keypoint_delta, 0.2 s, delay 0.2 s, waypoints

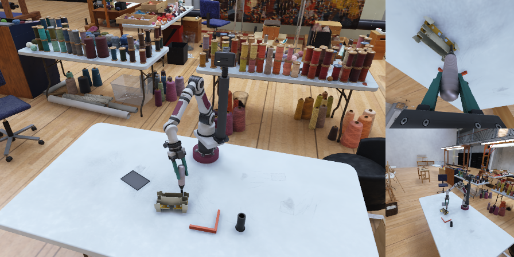R -53 975 1065, 23 92 -32, 82 0 58, 36. Camera 1174, 0 55 84, 100 0 0

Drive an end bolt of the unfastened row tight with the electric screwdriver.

R501504500527500521469500479
